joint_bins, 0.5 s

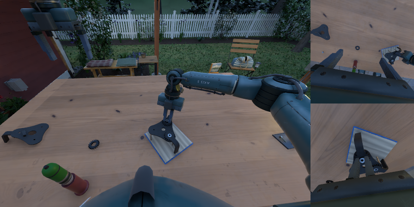R joints 86 29 -93 86 -78 86 -94, 463 -96 91, -23 13 -97, -49 -87 0, 15. L joints 115 34 -86 66 -77 115 -144, 521 245 381, 0 0 -100, 0 -100 0, 110. Torso joints 326. Base. Head -5 41. Camera 113 -7 502, 75 -6 -66, -8 -100 0

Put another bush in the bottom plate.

128 127 127 126 126 128 127 1 128 128 128 127 128 128 128 255 128 128 128 128 128 128
